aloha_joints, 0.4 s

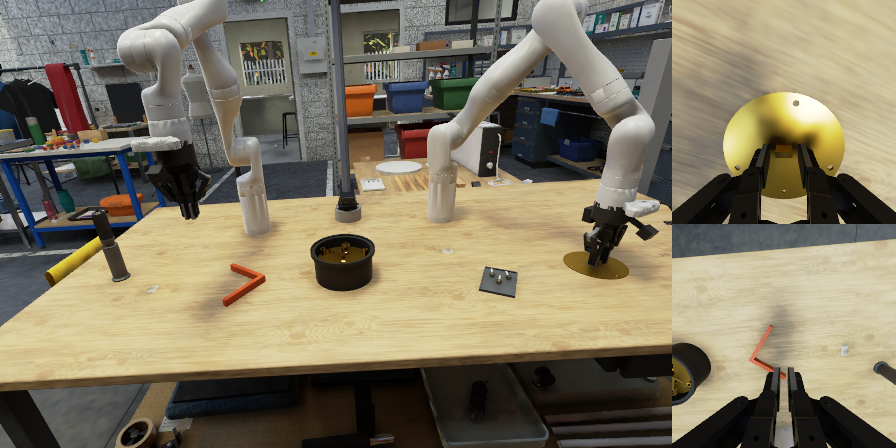R joints 0 20 5 93 -2 67 2, 491 -358 252, 0 0 -100, -7 -100 0, 8. L joints -36 43 5 100 -6 37 21, 431 629 30, 0 0 -100, 39 -92 0, 32. Camera 1205 -25 501, -92 -2 -40, 1 100 -7
[-0.623, 0.759, 0.089, 1.747, -0.104, 0.643, 0.370, 0.37, 0.000, 0.342, 0.095, 1.625, -0.036, 1.178, 0.031, 0.09]

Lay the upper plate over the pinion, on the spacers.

[-0.623, 0.759, 0.089, 1.749, -0.104, 0.641, 0.370, 0.00, 0.000, 0.342, 0.095, 1.624, -0.036, 1.178, 0.031, 0.11]
